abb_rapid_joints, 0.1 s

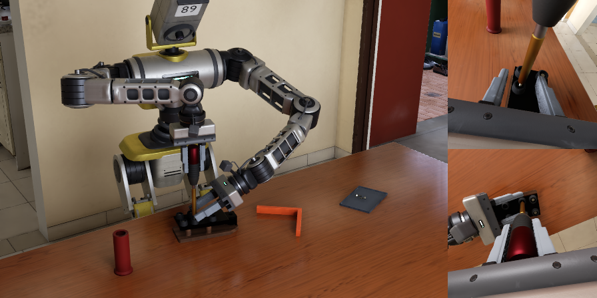R joints 104 30 -96 95 -77 90 71, 451 -99 215, 0 0 -100, -11 -99 0, 32. L joints 71 23 -95 80 -42 36 -77, 450 -92 78, -9 -88 -47, -99 11 0, 44. Torso joints 360. Base. Camera 1903 -668 916, -84 38 -39, 41 91 0
T_ROB_R: MoveAbsJ [104.4,29.6,-95.9,94.9,-77.4,90.1,70.9], vmax, fine, tool0;
T_ROB_R: g_MoveTo 31.9;
T_ROB_L: MoveAbsJ [70.5,23.1,-95.2,80.2,-42.5,35.8,-77.3], vmax, fine, tool0;
T_ROB_L: g_MoveTo 43.6;
Set_torso [360.0];
Set_base [0.0,0.0,0.0];

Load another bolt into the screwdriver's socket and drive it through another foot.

T_ROB_R: MoveAbsJ [104.3,29.6,-95.9,94.9,-77.4,90.1,70.9], vmax, fine, tool0;
T_ROB_R: g_MoveTo 21.6;
